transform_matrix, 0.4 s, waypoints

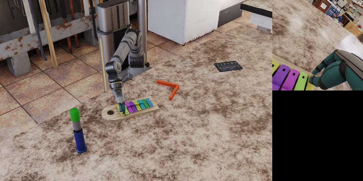R 431 -400 40, 7 10 -99, 82 -58 0, 0, tips 12 30 104, 13 47 105, 5 36 60. Base. Camera 1356 -1071 967, -63 51 -58, 65 76 -3
matrix: 0.575 0.815 0.072 0.431 0.809 -0.579 0.100 -0.400 0.123 0.001 -0.992 0.040; gripper: 0.000; thumb: 0.012 0.030 0.104; index: 0.013 0.047 0.105; middle: 0.005 0.036 0.060
base: 0.000 0.000 0.000

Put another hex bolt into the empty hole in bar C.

matrix: 0.527 0.814 0.243 0.427 0.743 -0.580 0.334 -0.406 0.413 0.005 -0.911 0.041; thumb: 0.013 0.032 0.104; index: 0.014 0.046 0.106; middle: 0.005 0.036 0.061
